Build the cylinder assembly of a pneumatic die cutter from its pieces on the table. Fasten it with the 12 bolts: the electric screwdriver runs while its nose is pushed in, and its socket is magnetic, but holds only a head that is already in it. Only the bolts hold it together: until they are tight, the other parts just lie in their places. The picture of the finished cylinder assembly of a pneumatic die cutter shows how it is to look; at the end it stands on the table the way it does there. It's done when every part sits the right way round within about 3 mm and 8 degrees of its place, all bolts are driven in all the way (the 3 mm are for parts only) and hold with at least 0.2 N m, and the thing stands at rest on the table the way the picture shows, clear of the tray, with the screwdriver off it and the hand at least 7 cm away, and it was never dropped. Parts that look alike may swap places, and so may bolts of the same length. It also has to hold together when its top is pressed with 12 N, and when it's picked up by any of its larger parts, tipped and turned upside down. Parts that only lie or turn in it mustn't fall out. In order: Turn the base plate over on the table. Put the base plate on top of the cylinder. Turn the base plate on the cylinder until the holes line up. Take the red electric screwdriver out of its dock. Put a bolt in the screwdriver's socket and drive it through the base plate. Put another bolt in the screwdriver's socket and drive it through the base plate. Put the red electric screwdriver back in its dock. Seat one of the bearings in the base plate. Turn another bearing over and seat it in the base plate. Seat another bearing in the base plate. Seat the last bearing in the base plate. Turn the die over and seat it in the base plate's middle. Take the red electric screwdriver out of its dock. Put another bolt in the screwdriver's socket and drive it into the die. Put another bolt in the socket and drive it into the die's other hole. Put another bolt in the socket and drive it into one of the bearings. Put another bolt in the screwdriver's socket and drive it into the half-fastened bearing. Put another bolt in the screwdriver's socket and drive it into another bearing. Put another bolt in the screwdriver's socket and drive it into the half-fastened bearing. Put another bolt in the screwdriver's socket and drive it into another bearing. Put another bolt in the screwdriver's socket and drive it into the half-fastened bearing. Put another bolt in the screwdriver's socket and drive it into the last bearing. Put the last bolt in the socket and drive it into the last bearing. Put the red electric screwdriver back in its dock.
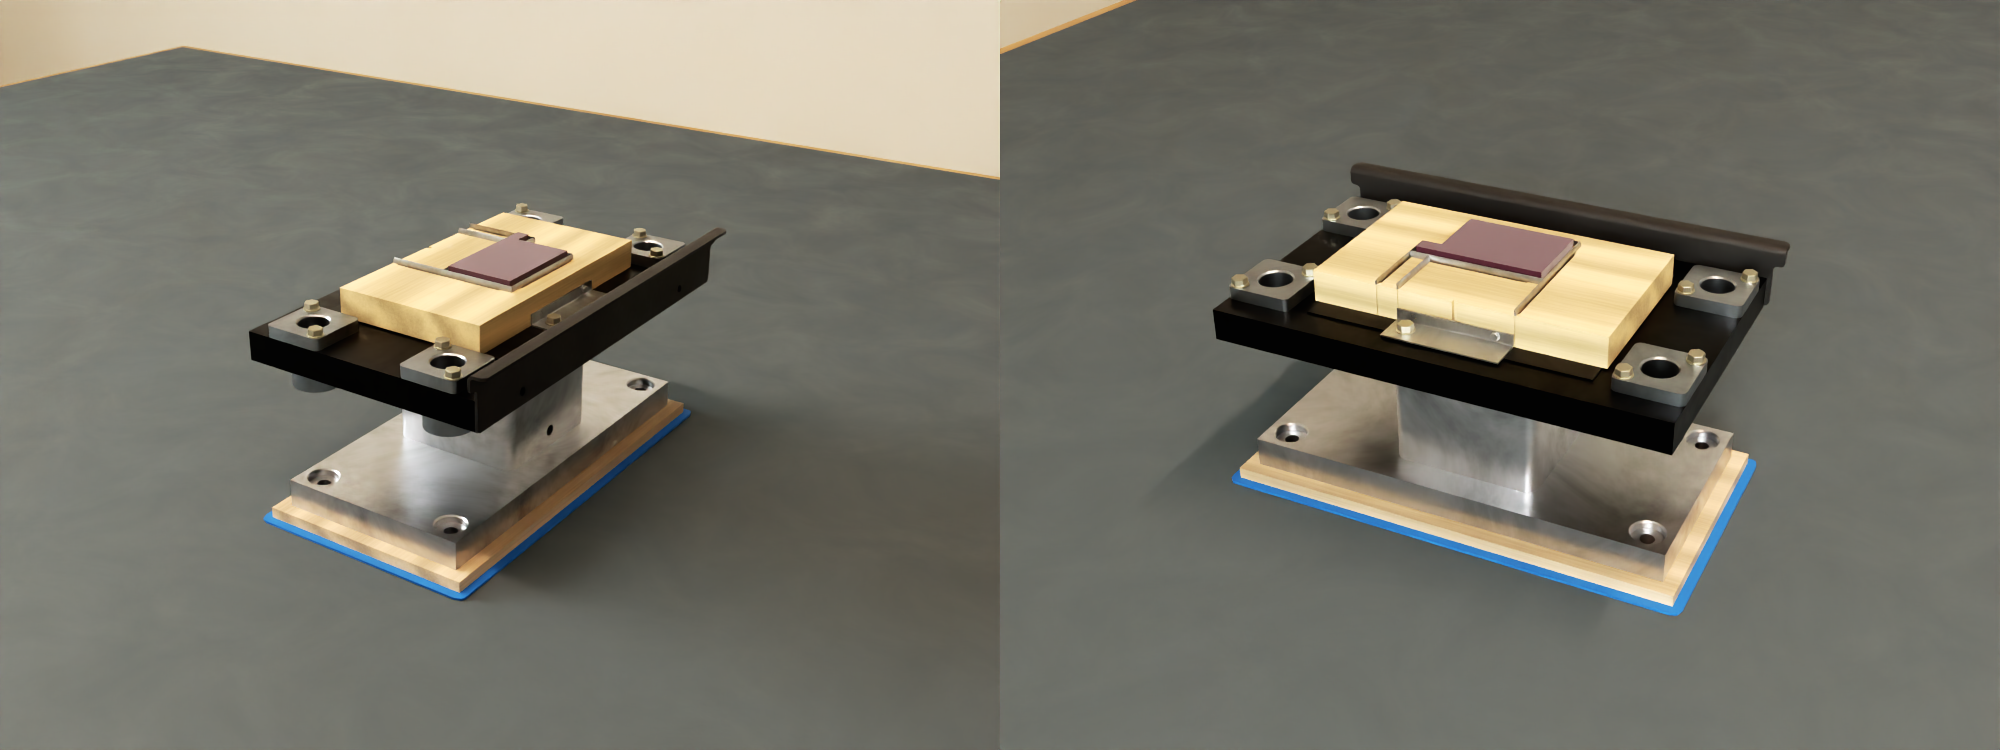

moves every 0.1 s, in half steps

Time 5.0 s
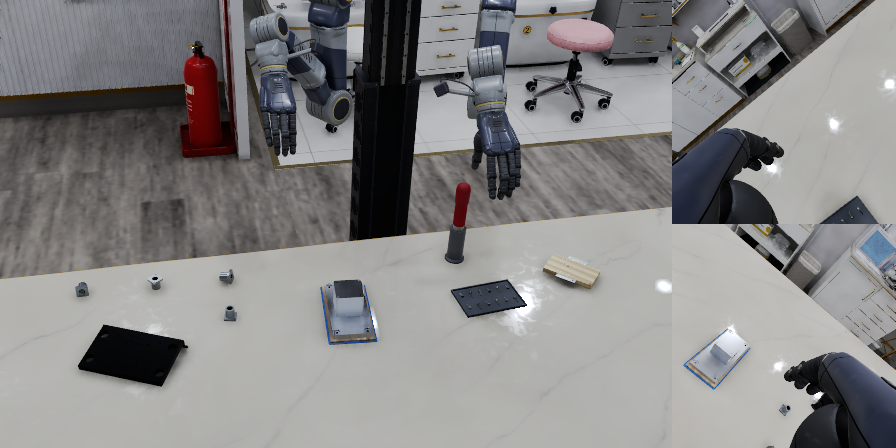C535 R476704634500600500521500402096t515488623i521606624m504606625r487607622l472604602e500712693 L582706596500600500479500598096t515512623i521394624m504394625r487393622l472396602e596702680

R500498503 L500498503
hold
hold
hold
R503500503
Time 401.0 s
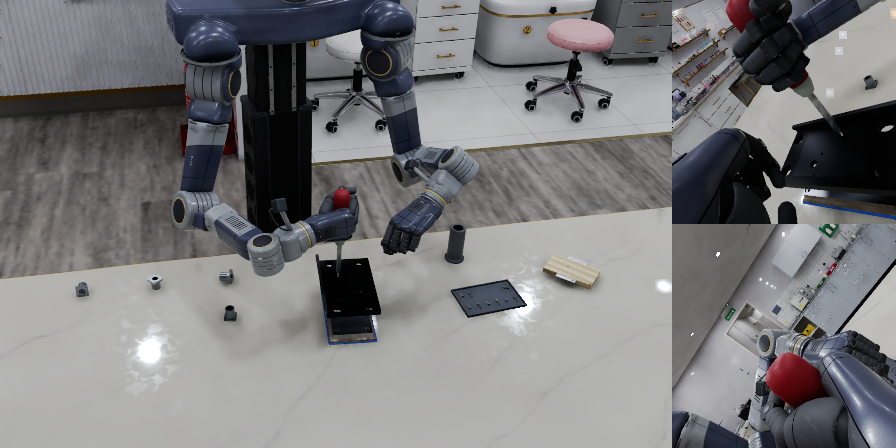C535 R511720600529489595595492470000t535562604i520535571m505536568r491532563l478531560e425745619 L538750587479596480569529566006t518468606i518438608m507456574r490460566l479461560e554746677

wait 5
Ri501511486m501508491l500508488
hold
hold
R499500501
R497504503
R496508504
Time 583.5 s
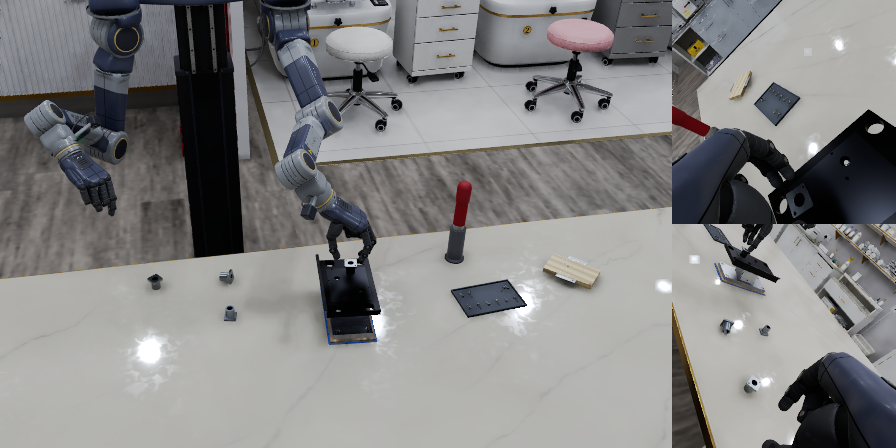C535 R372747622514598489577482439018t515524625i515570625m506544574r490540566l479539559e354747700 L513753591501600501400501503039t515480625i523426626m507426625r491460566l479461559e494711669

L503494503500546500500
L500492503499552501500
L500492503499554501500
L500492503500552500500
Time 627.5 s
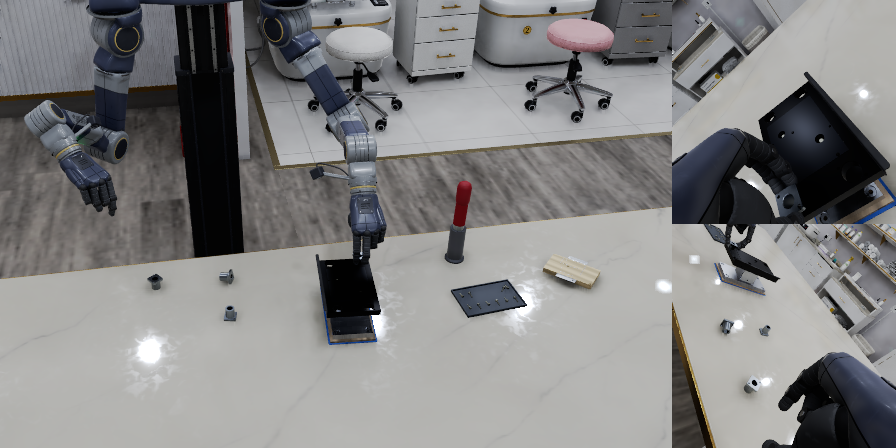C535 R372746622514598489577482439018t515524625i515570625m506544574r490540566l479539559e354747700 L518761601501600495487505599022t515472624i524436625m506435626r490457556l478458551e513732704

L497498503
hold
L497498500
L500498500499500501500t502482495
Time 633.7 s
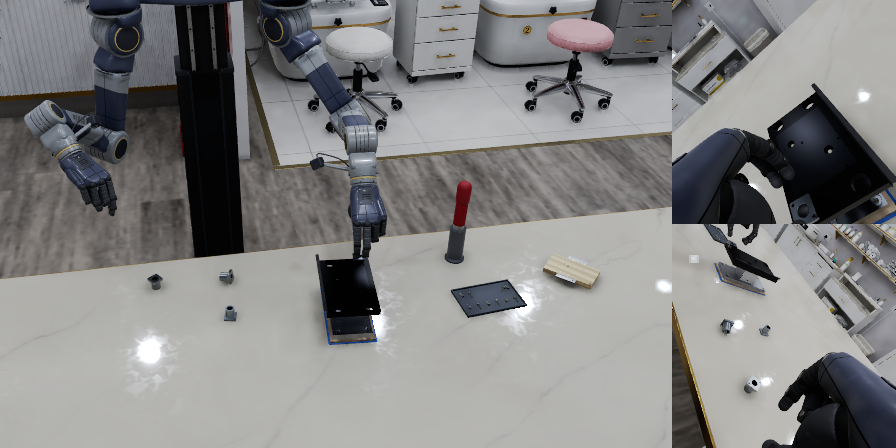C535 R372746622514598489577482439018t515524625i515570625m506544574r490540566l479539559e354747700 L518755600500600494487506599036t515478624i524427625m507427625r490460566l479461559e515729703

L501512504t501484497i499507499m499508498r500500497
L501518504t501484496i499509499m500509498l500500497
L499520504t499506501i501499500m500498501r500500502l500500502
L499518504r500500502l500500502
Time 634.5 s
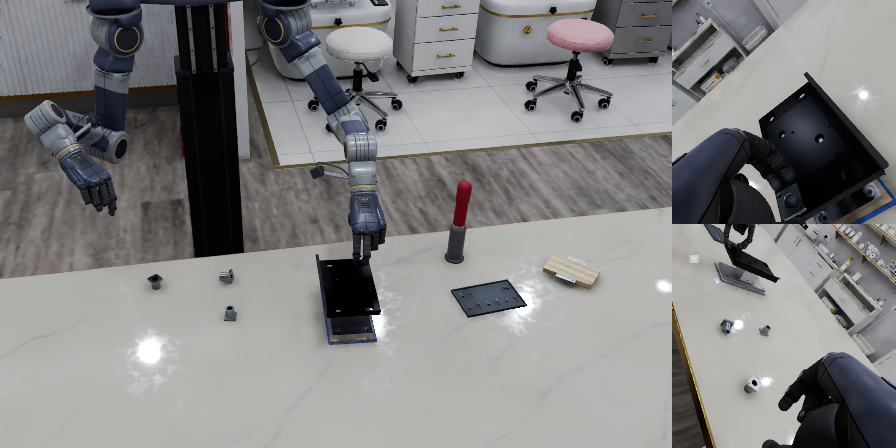C535 R372746622514598489577482439018t515524625i515570625m506544574r490540566l479539559e354747700 L518761601500600494487506599033t514477624i524429625m506429625r490460566l479460559e513732705

Lt501494500i500504500m500505500
hold
Lt500494500i500504500m500505500
Lt500500499i500504500m500505500
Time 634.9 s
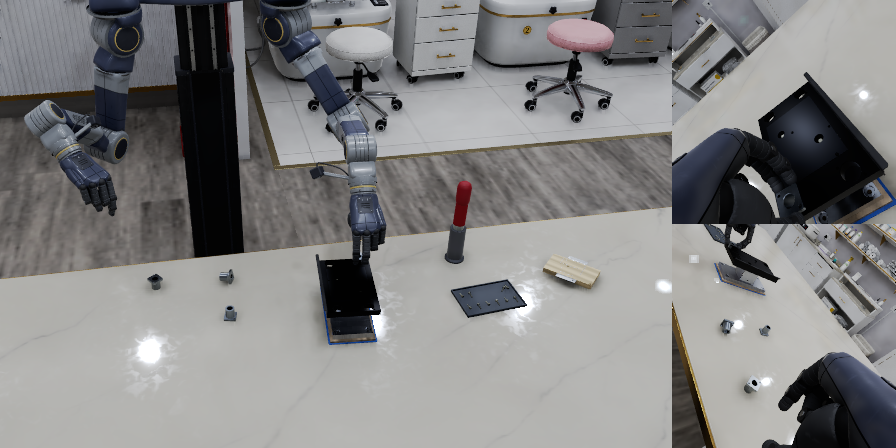C535 R372746622514598489577482439018t515524625i515570625m506544574r490540566l479539559e354747700 L518761601500600494487506599025t515473625i524433625m506433626r490460566l479460559e513732705

Li500504501m501500500
Li500504500
Lt501493499i499501499m500503498
L500498503t501486497i499503498m499507497r500500497l500500498
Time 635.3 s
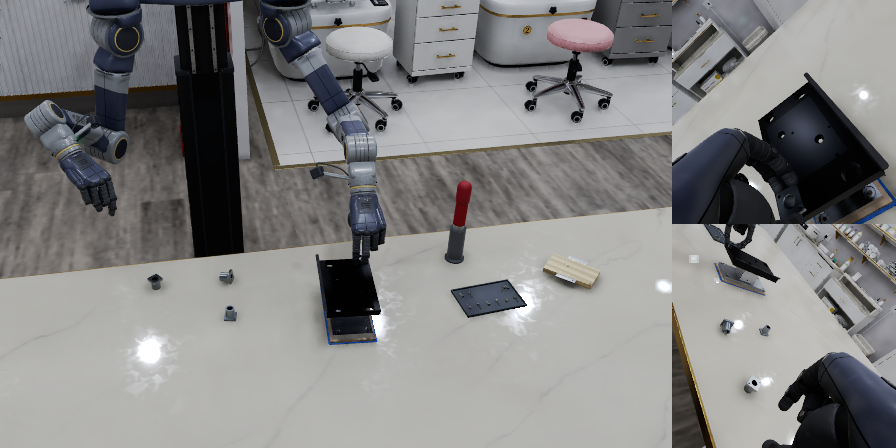C535 R372746622514598489577482439018t515524625i515570625m506544574r490540566l479539559e354747700 L518761601500600494487506599024t515473624i524435625m506434625r490460566l479460559e513732705

Lt502481496i498506498m499509497
Li499508498r500500497l501500497
Lr500500497
Lt501484495m500509497l501499498
Lr500500497l500500498
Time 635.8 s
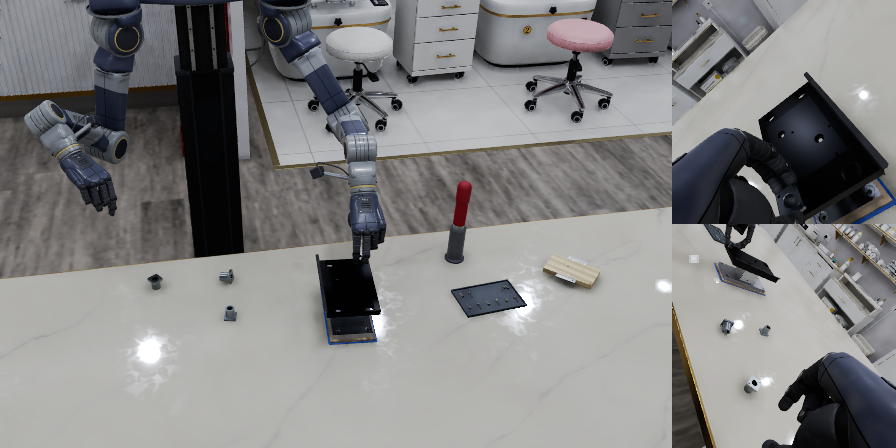C535 R372746622514598489577482439018t515524625i515570625m506544574r490540566l479539559e354747700 L518761601500600494487506599022t515471624i524435625m506435625r490460561l479460555e513732705

Ll500500498
Lr500499497l500500498
Lt500484495r500499497l500499498
Ll500499498
Lr500499498
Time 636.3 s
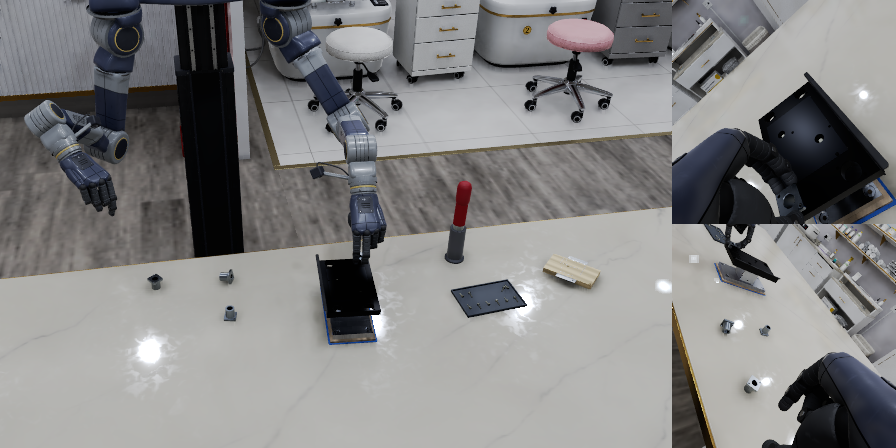C535 R372746622514598489577482439018t515524625i515570625m506544574r490540566l479539559e354747700 L518761601500600494487506599022t515471624i524435625m506435625r490459557l479459552e513732705

L501496501l500499499
Lr500499499l500499499
Lr500498499
hold
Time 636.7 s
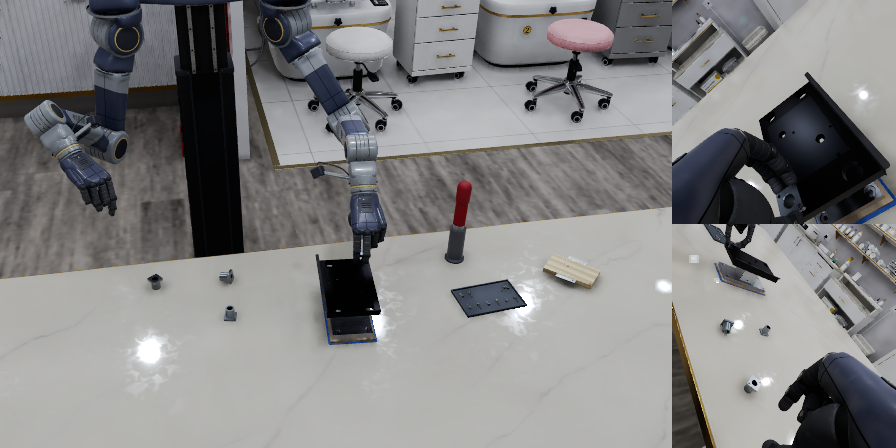C535 R372746622514598489577482439018t515524625i515570625m506544574r490540566l479539559e354747700 L518760601500600494487506599022t515471624i524435625m506435625r490457556l478458551e513731705

hold
L500498503
hold
L499500504
hold
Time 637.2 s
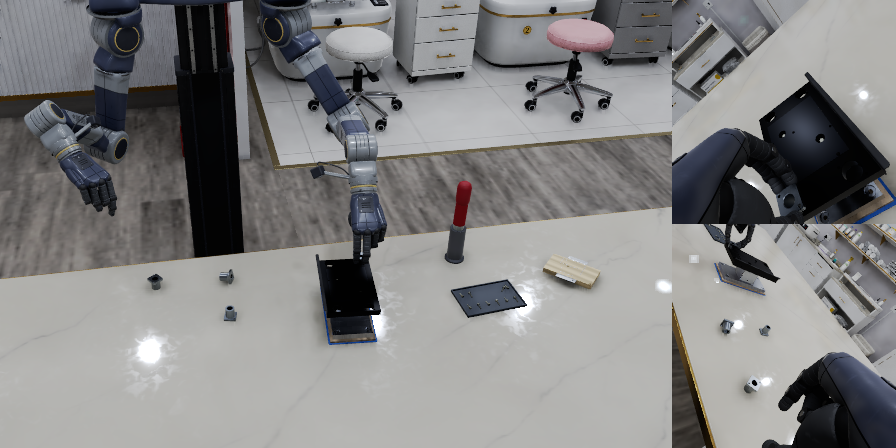C535 R372746622514598489577482439018t515524625i515570625m506544574r490540566l479539559e354747700 L518760601500600494487506599022t515471624i524435625m506435625r490457556l478458551e513732705

hold
hold
L499498501
hold
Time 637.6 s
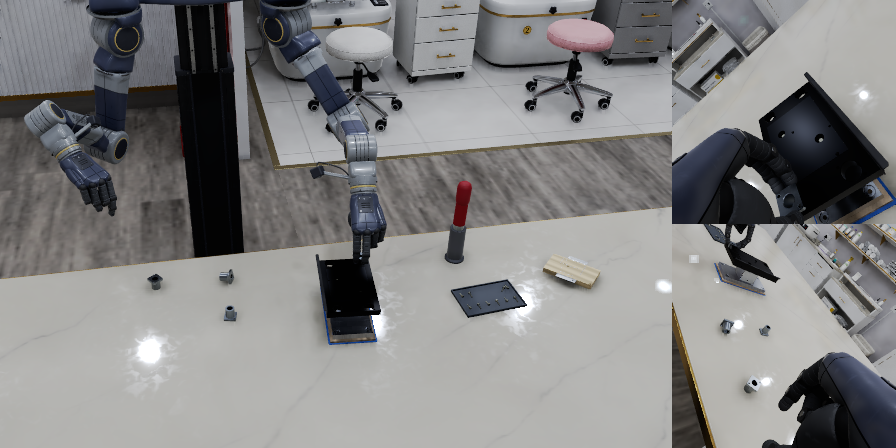C535 R372746622514598489577482439018t515524625i515570625m506544574r490540566l479539559e354747700 L518761601500600494487506599022t514471624i524435625m506435625r490457556l478458551e513732705

L500498500
hold
hold
L500500503
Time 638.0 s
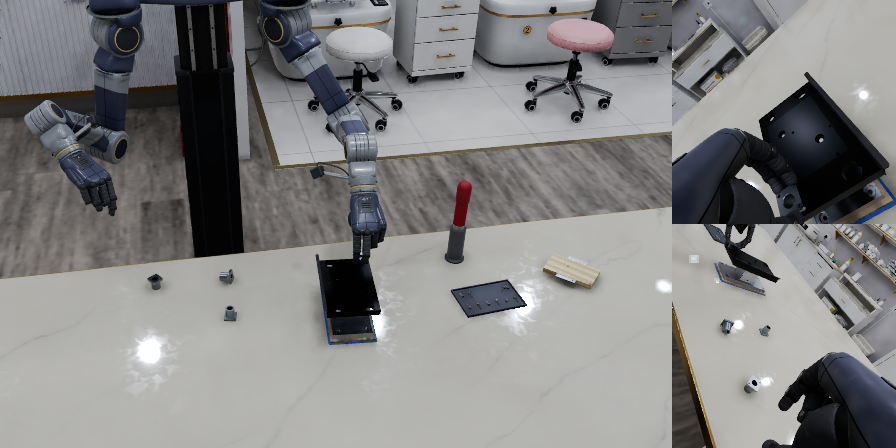C535 R372746622514598489577482439018t515524625i515570625m506544574r490540566l479539559e354747700 L518761601500600494487506599022t514471624i524435625m506435625r490457556l478458551e513732705

hold
L499500504
L500502503
L500504503
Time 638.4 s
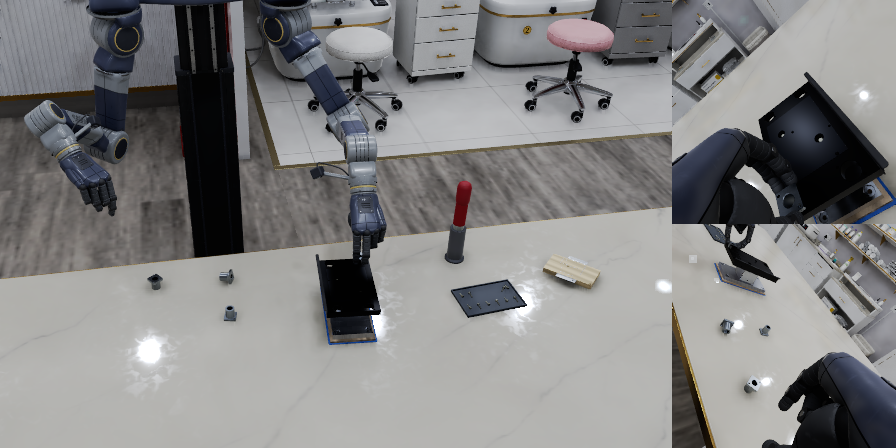C535 R372746622514598489577482439018t515524625i515570625m506544574r490540566l479539559e354747700 L518761601500600494487506599022t514471624i524435625m506435625r490457556l478458551e513732705

L500502503
L500502503501500499500
hold
hold
hold
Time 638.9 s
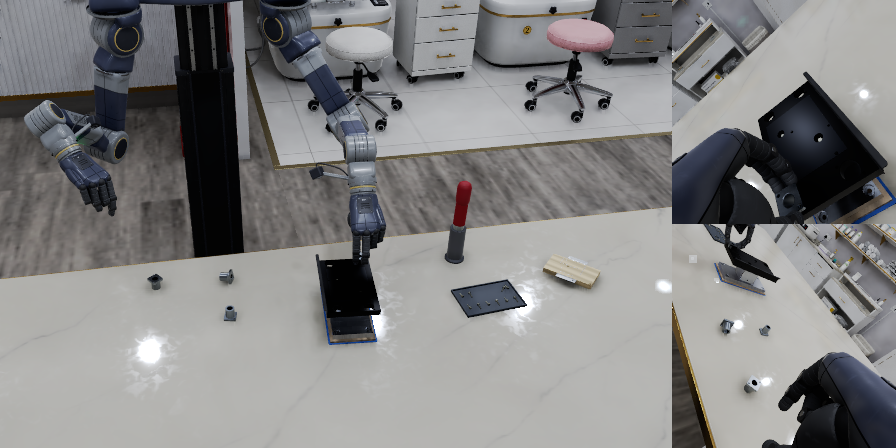C535 R372746622514598489577482439018t515524625i515570625m506544574r490540566l479539559e354747700 L518761601501600494487506599022t514471624i524435625m506435625r490457556l478458551e513732705

Lt501485496
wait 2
Lt501491498i499504499m500505498
Lt500499500i500501500m500501500
Lt500501500i500499500m500499500
Lt500502500i500497500m500497500
Lt500503500i500496500m500496500
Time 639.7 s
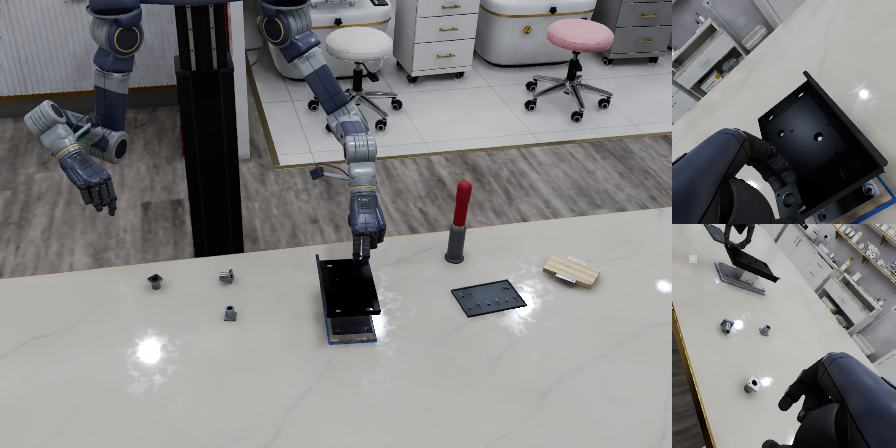C535 R372746622514598489577482439018t515524625i515570625m506544574r490540566l479539559e354747700 L518761601501600495487505599026t515473624i524432625m506432626r490457556l478458551e513732705

Lt500504500i500495500m500496500r500501502l500501501
Lt500504500i500497500r500502504l500502504
Lr500503505l501503504
Lr500501506l501501505
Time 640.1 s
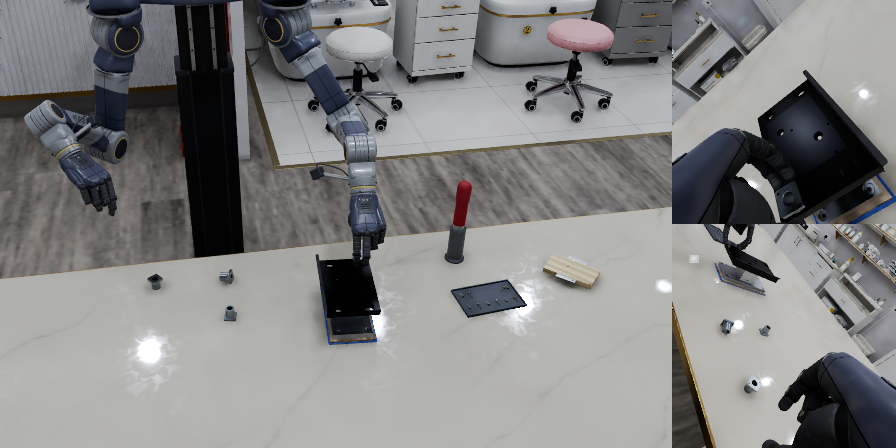C535 R372746622514598489578482439018t515524625i515570625m506544574r490540566l479539559e354747700 L518761601501600495487505599034t514477624i524429625m507429626r490460560l478461555e513732705

hold
Lr500500504l500500503
hold
L500496503t501504500i500496500m500496500r500500502l500500502
L500492503r500500501
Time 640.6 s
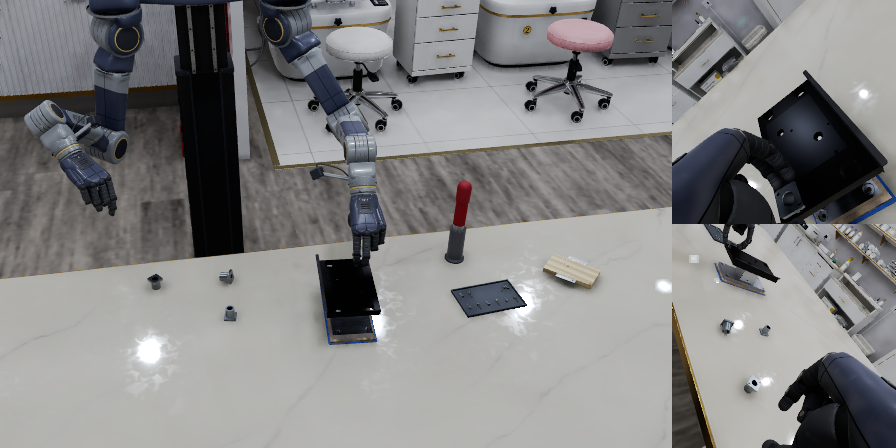C535 R372746622514598489577482439018t515524625i515570625m506544574r490540566l479539559e354747700 L518761601501600495487505599036t515478624i524428625m507428626r490460565l479461558e513732705

L501482501
L500468500
L497466500
L499474501
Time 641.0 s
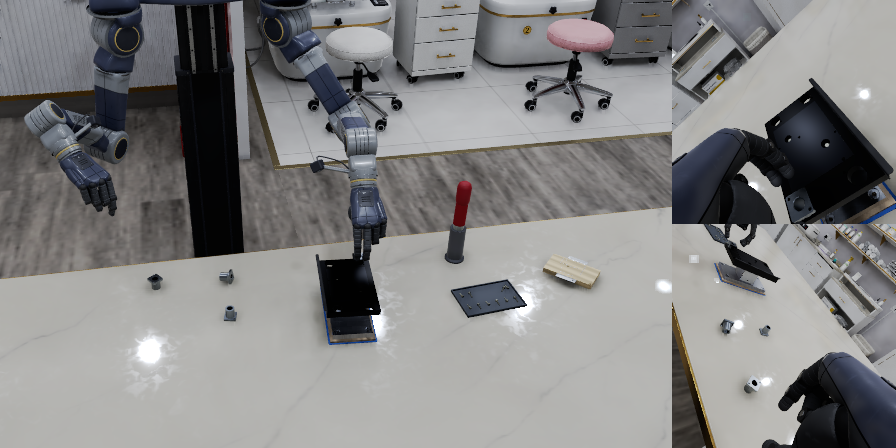C535 R372746622514598489577482439018t515524625i515570625m506544574r490540566l479539559e354747700 L518756601501600495487505599042t515481624i524425625m507425626r490460566l479461559e514730704

L500484500
hold
hold
hold
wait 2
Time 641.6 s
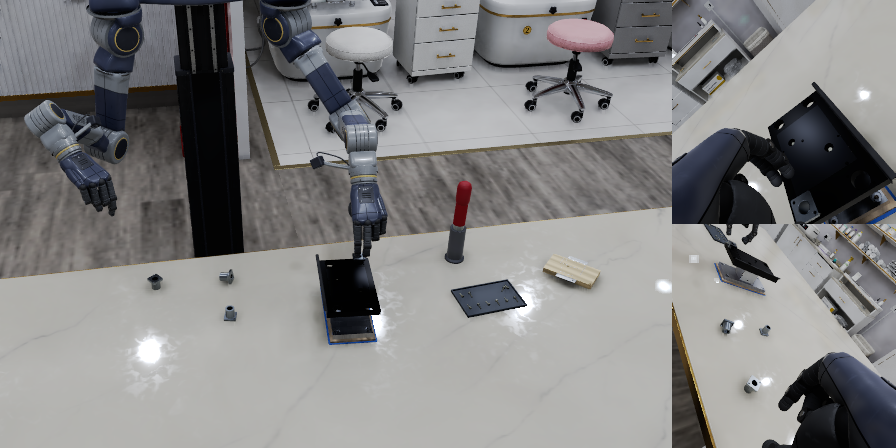C535 R372746622514598489577482439018t515524625i515570625m506544574r490540566l479539559e354747700 L519754601501600495487505599042t515481624i524425625m507425626r490460566l479461559e514730703

hold
L500498503
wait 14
L499500501t500496500i500504500m500504500
L499504501t500494499i500503499m500503499
L499508501t500488498i499505499m500506498r500500498l500500498
L499514501t501483497i499507499m499508498r500500497
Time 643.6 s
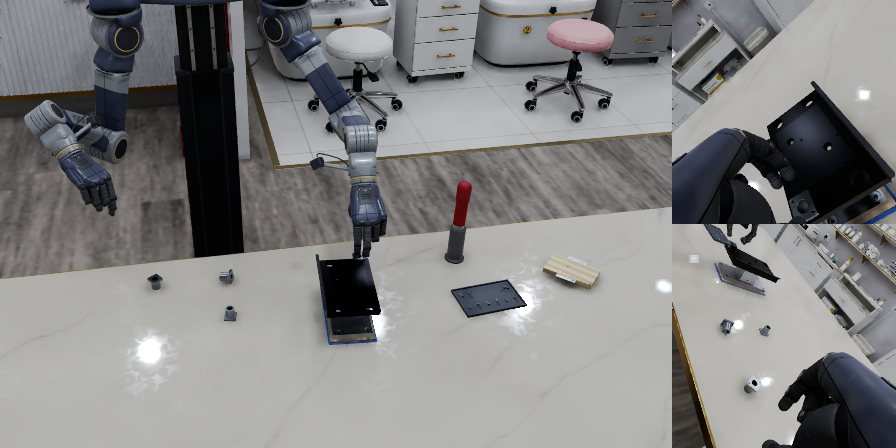C535 R372746622514598489577482439018t515524625i515570625m506544574r490540566l479539559e354747700 L518755601501600495487505599032t515475623i524429625m507429625r490460565l479461559e514730703

L499518501t501486497i499507499l501500497
L500520503t501490498i500506499m500506499r500500497
L500518503497500500500t499513503i501496501m501495502r500500502l500500502
L499514501r500500502l500500502
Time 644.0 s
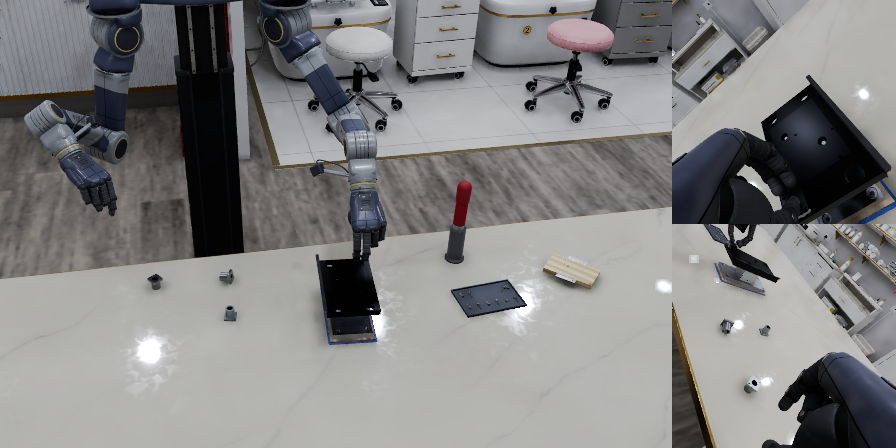C535 R372746622514598489577482439018t515524625i515570625m506544574r490540566l479539559e354747700 L518759600501600494487506599013t516463621i523435624m506435624r490460563l479461557e513732704

L499512501t498516503
Lt499504502i500503500m500505500r500500502l500500501
Li500504500m500505500
Li500504500m500506500l500500501
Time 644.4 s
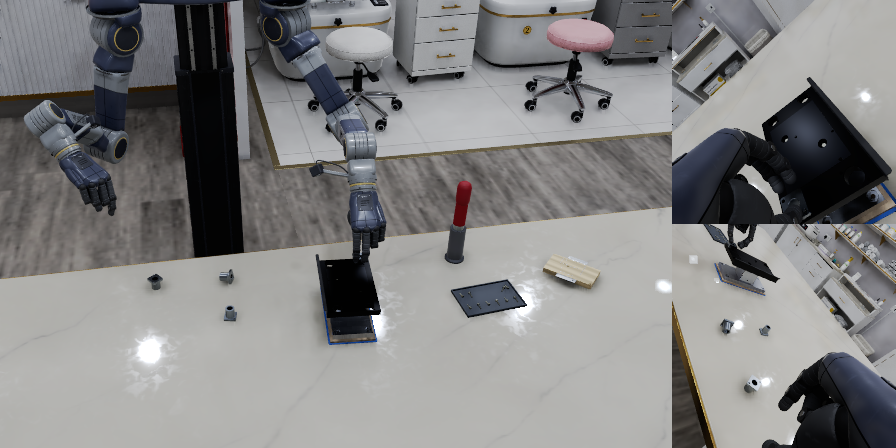C535 R372746622514598489577482439018t515524625i515570625m506544574r490540566l479539559e354747700 L518759600501600493487507599018t516466622i524433625m507434625r490460566l479461559e513731704

Lt499502502i500504500m500505500
Lt499502502i500504500m500505500
Li500504501m500506500
Lt499500501i500504500m500506500
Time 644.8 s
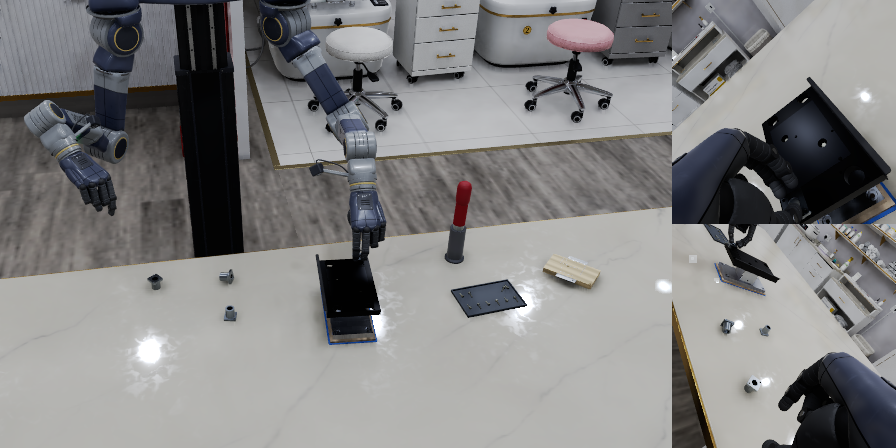C535 R372746622514598489577482439018t515524625i515570625m506544574r490540566l479539559e354747700 L518759600501600493487507599012t516465623i524437625m507440626r490460566l479461559e513731704

Lt499499501i500505500m500501500
Lt499498501i500506500
Lt499497500i500505500
Lt499496500i500506500
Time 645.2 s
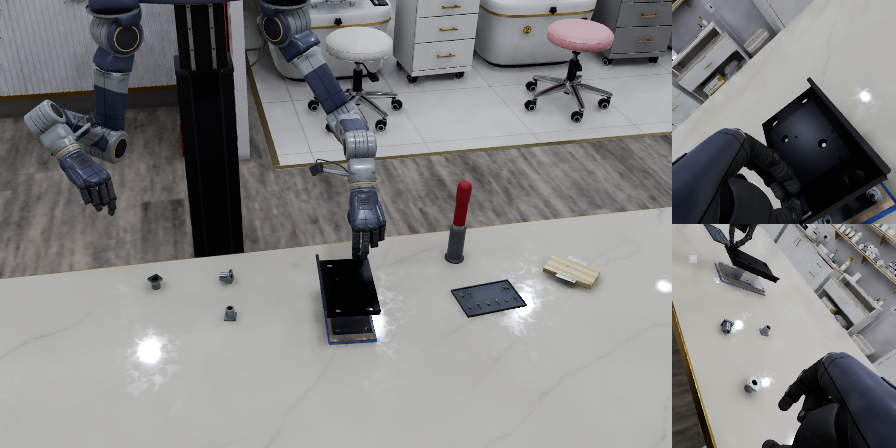C535 R372746622514598489577482439018t515524625i515570625m506544574r490540566l479539559e354747700 L518758600501600493487507599008t516464624i524444626m507439626r490460566l479461559e513731704

Lt499495500i500506500
hold
Lt499494500
Lt500495498i499504498m499504498
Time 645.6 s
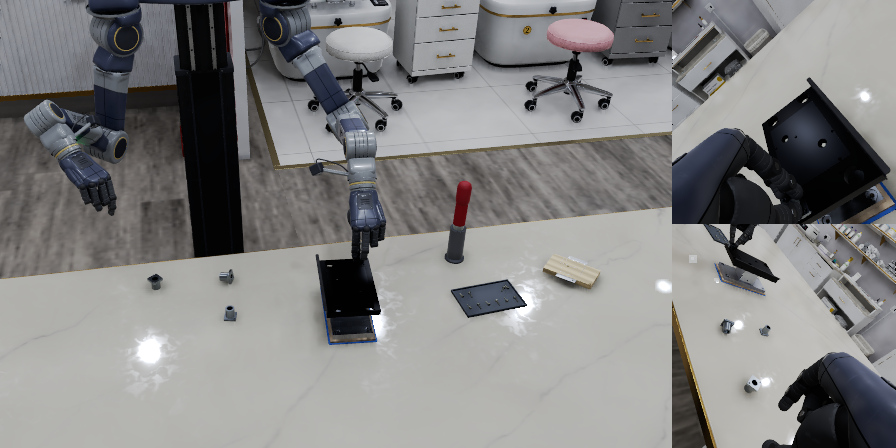C535 R372746622514598489577482439018t515524625i515570625m506544574r490540566l479539559e354747700 L518758601501600493487507599004t516463625i524449626m507439626r490460566l479461559e513731704

Lt500491496i499505498m499506497r500500498l500500499
Lr500500497l500500498
Lt500491497l500500497
Li499504499m500505499r500500497
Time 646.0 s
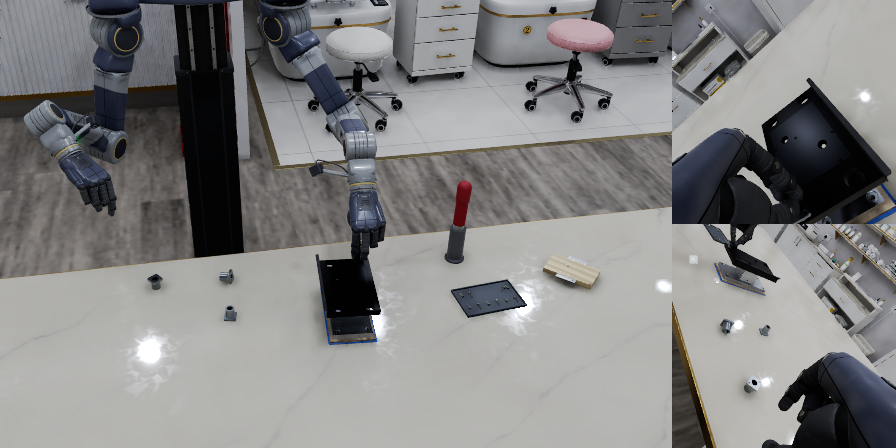C535 R372747622514598489577482439018t515524625i515570625m506544574r490540566l479539559e354747700 L518759600501600493487507599000t515460623i524452625m506441625r490460564l479461557e513731704

Lt501491498r500500497l500500498
Lt501490497i498505498m500506498l500499498
Lt501490496r500499498l501499498
Lt501489496i498506498m499507497r500499498l501499498
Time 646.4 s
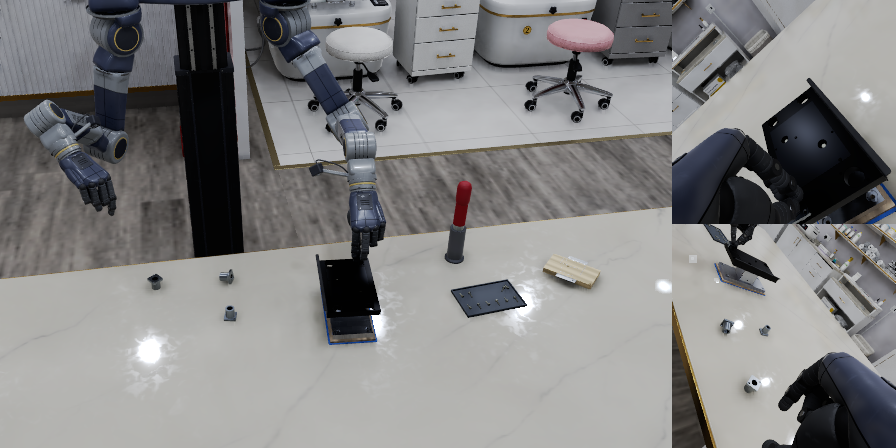C535 R372746622514598489577482439018t515524625i515570625m506544574r490540566l479539559e354747700 L518759600501600493487507599000t515459624i524451625m506441626r490460561l479460555e513731704

Lt501488495m499508496l500499498
Lt503488496i498506498r499499498
Lt503487495m500507497r499499498l500499498
L501498501500500500500r500499498
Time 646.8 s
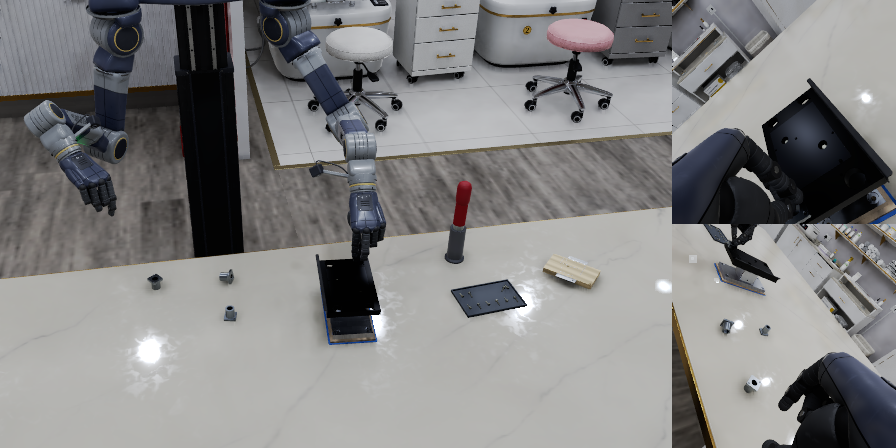C535 R372746622514598489577482439018t515524625i515570625m506544574r490540566l479539559e354747700 L518759600501600492487508599000t513455622i523454624m506442625r490458558l479459553e512732704

Li498505498r500499498
L500500503l500500499
hold
hold
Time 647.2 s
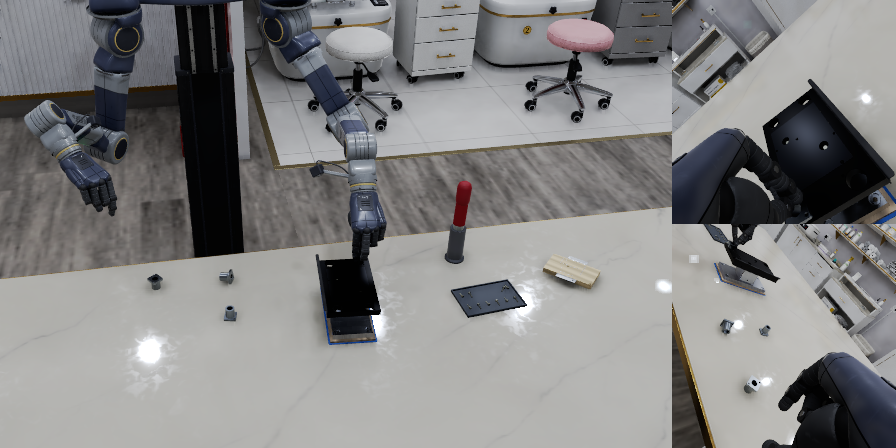C535 R372746622514598489577482439018t515524625i515570625m506544574r490540566l479539559e354747700 L518759599501600492487508599000t512454622i523454624m506443625r490457556l478458551e512732704

hold
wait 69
L499498504
L499496504
L497490503t504492496i499503498m500505497
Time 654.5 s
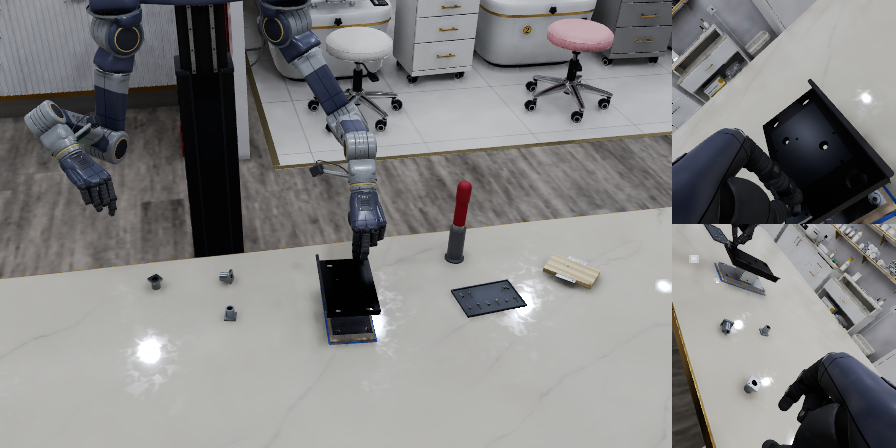C535 R372747622514598489577482439018t515524625i515570625m506544574r490540566l479539559e354747700 L518758600501600492487508599000t512454622i523454624m506444624r490457556l478458551e512732704

L497478503t504504500i501493501m500497499r500501502l501501502
L499470501t503519502i502480502m500485501r500501503l501502505
L499476501t503526502i501473501m500483501r500502508
L499486501t501522502i501478499m500485501r500501505
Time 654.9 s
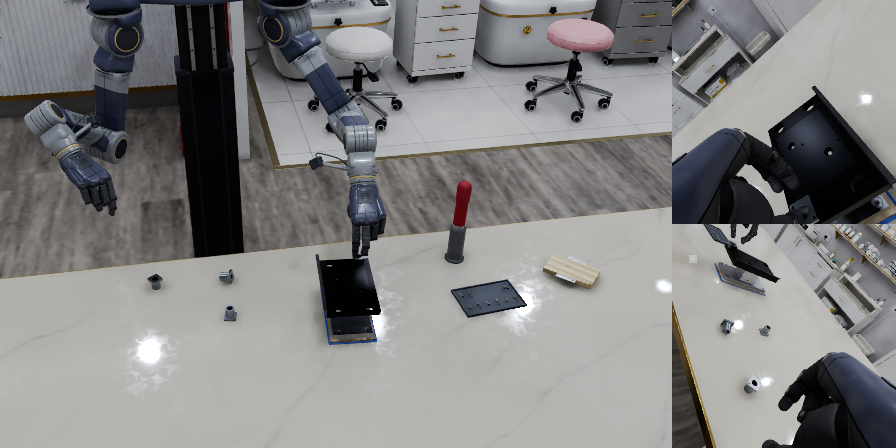C535 R372746622514598489577482439018t515524625i515570625m506544574r490540566l479539559e354747700 L518754600501600492487508599028t515475624i524433626m506430625r490460562l479460556e513730703

L501492501i500487499l500500502
Lr500500502
Lt500501500l500500502
Lr500500502
L499498501r500500502l500500502
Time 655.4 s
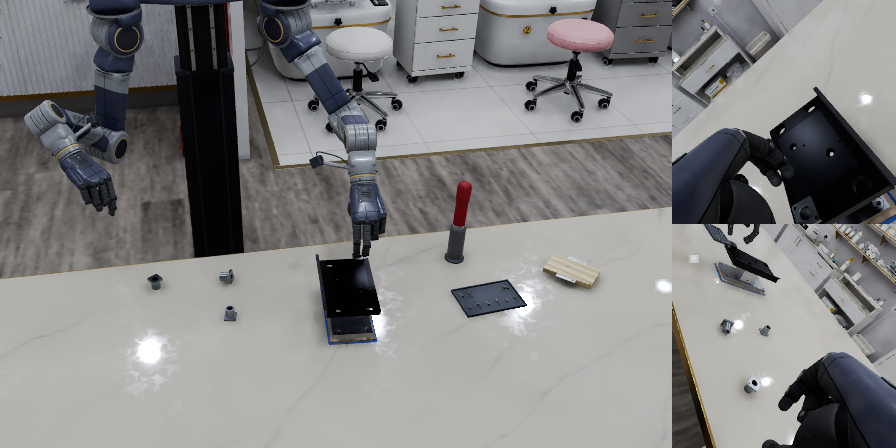C535 R372746622514598489577482439018t515524625i515570625m506544574r490540566l479539559e354747700 L518753600501600492487508599042t515482624i524425626m506425625r490460566l479460558e514730703

Lr500500501
hold
Ll500501501
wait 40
Lt500499500i500501500
L501504504503500500500t500497500i499502500m500501500l500500499
L503514506506500500500t501491499i499505499m500504499r500500498l500499498
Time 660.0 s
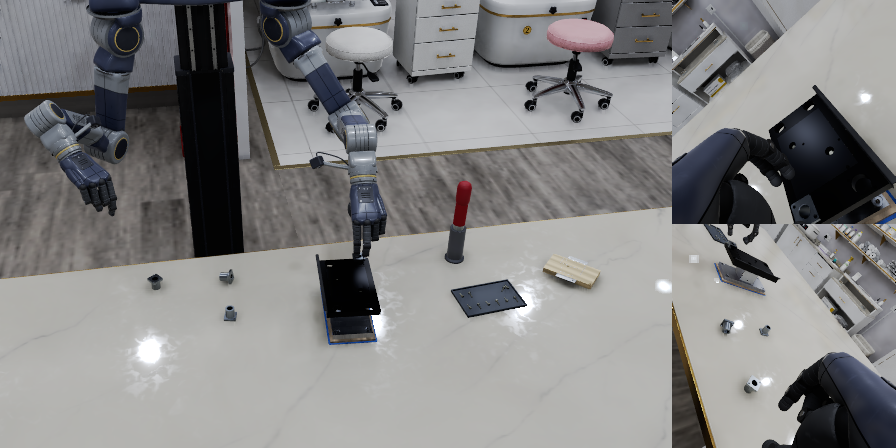C535 R372746622514598489577482439018t515524625i515570625m506544574r490540566l479539559e354747700 L518754600501600494487506599039t515480624i524426625m506425625r490460566l479461560e514730703

L503520506510502501500t501485498i499508499m500507499r500500497l501500497
L503524506513502501500t500502500i500499500m500500501r500500501l500500501
L500522503508502500500m500498501r500500502
L499518501t499509501
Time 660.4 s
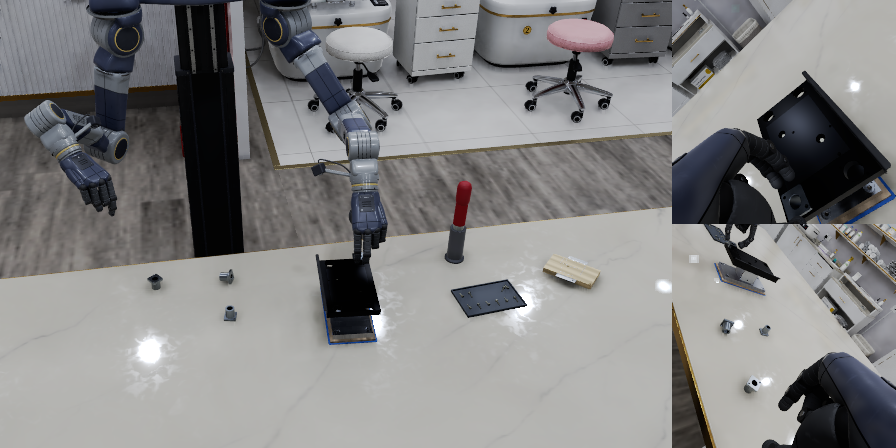C535 R372746622514598489577482439018t515524625i515570625m506544574r490540566l479539559e354747700 L519759601500600501489499599036t515478624i523427625m506427625r490460566l478461560e514729701

L500512503
L500506503
L500504503
hold
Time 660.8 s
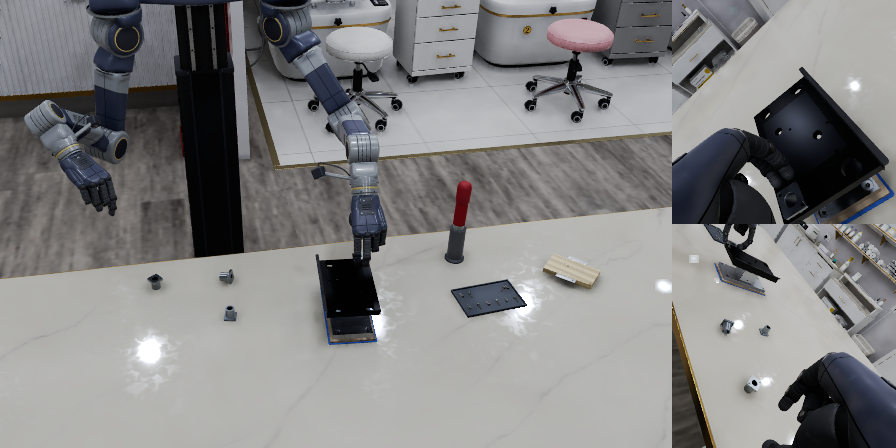C535 R372746622514598489577482439018t515524625i515570625m506544574r490540566l479539559e354747700 L519761601500600501489499599039t515480624i523427625m506426625r490460566l478461560e513730702

hold
hold
L499498501501500501500
hold
hold
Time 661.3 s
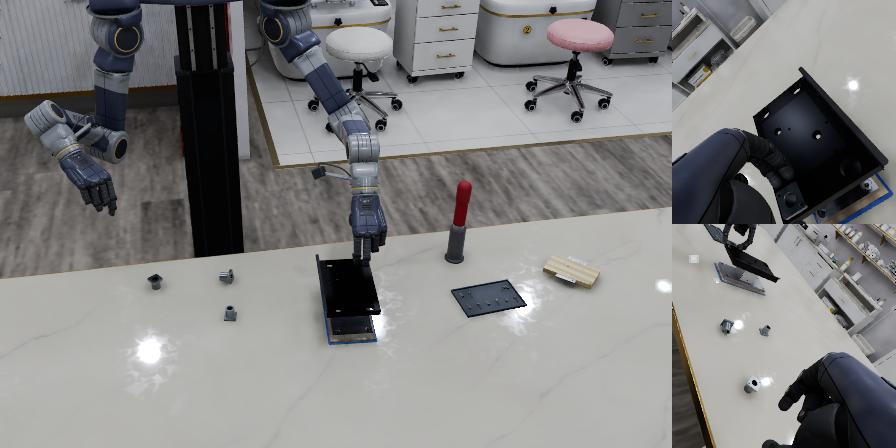C535 R372746622514598489577482439018t515524625i515570625m506544574r490540566l479539559e354747700 L519761601500600501489499599039t515480624i523427625m506426625r490460566l478461560e513729701

hold
Lt500499500m500501500
L499498501t500495500i500505500m500505500
L497496500499498499500
Lt500495500i500505500m500505500
L499498501500500500500t500496500i500505500m500505500
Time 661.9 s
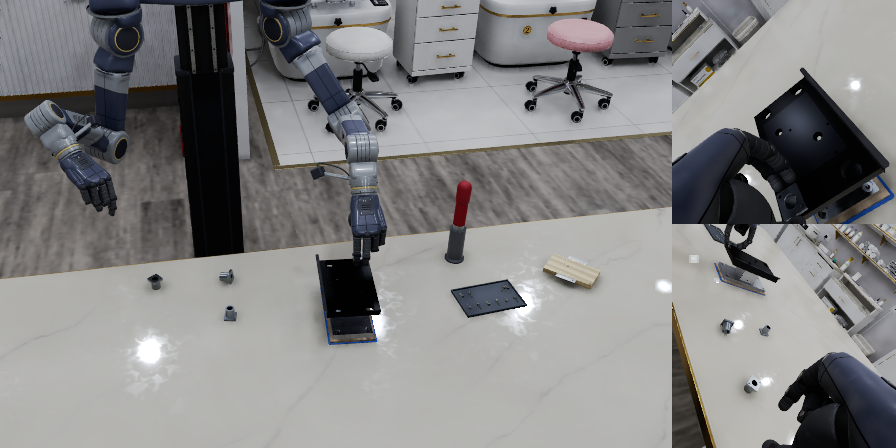C535 R372746622514598489577482439018t515524625i515570625m506544574r490540566l479539559e354747700 L518761601500600501488499599029t515475624i523431625m506431625r490460566l478461560e513730701

Lt500496500i500505500m500505500
Lt500496500i500505500m500505500
Lt500499500i500501500m500501500
Lt500493498i500503499m500503498r500500499l501500499
Lt501486496i499506498m499506497r500500497l501500497
